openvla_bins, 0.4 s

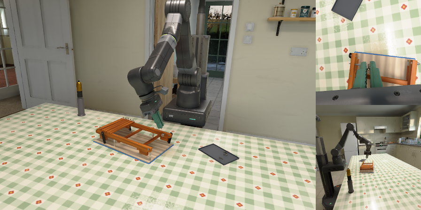R 10 84 971, 38 88 29, -38 43 -82, 6. Base. Camera 504, 3 -95 -31

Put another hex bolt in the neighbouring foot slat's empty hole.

58 114 137 150 117 175 0 128 128 128
